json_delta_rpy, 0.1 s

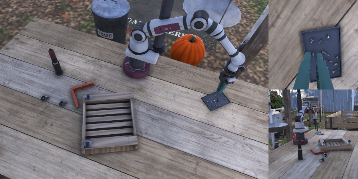R 12 514 53, 9 6 -99, 84 53 11, 10. Camera 806 200 986, -54 -13 -83, -33 94 7

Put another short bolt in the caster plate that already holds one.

{"arm": {"position": {"x": 0.9, "y": 0.4, "z": -3.0}}}
